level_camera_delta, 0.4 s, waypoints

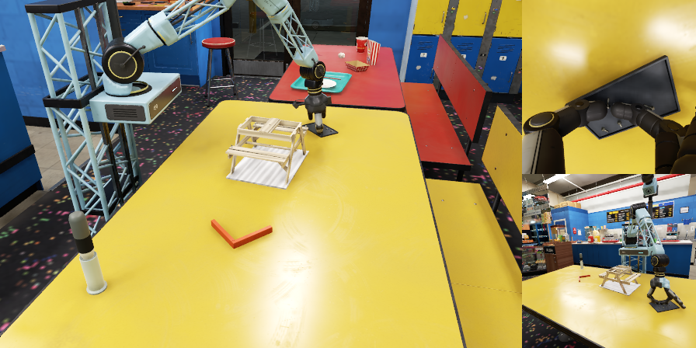R 255 721 1669, 17 99 2, 4 -3 100, 4, tips 0 -15 158, 30 125 157, 0 13 160, -30 125 157. Base. Camera 729, 0 49 87, 100 1 0

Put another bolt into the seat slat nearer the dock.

R500500500500500500496t500505500i500499501m500495500r500500500 B500500500
